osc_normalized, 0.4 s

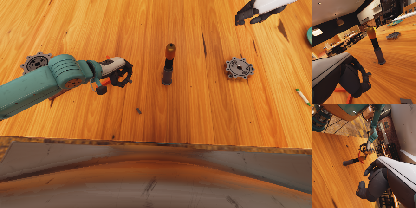R 532 -245 283, 35 12 -93, -23 97 3, 10, tips 17 30 107, 18 64 108, 7 44 74. L 428 122 110, 0 -33 -95, -90 40 -14, 1, tips 18 -34 106, 19 -55 108, 7 -45 63. Base. Head 3 66. Camera 122 3 593, 40 2 -92, 4 -100 0

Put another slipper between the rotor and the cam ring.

[0.000, 0.000, 0.000, 0.000, 0.000, 0.000, 0.80, 0.000, 0.000, 0.000, 0.000, 0.000, 0.000, 0.000, 0.000, 0.000, 0.118, 0.513, 0.107, 0.186, -0.148, 0.046, 1.00, 0.000, 0.000, 0.000, 0.000, 0.000, 0.000, 0.000, 0.000, 0.000, 0.000, 0.000, 0.000, 0.000, 0.000]
